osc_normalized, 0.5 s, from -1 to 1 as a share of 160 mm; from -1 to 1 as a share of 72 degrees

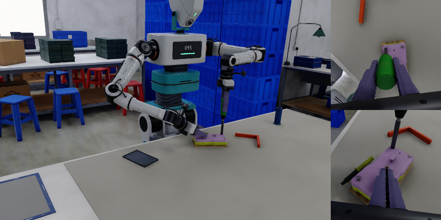R 384 -51 819, 1 85 -52, 100 -1 0, 3. L 397 66 949, 0 0 -100, 87 -50 0, 32. Base. Camera 1428 -1003 1401, -79 53 -31, 55 83 3

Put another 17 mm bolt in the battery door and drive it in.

[0.000, 0.000, 0.000, 0.000, 0.000, 0.000, 0.94, 0.005, -0.006, 0.133, 0.000, 0.000, 0.000, 1.00, 0.000, 0.000, 0.000]
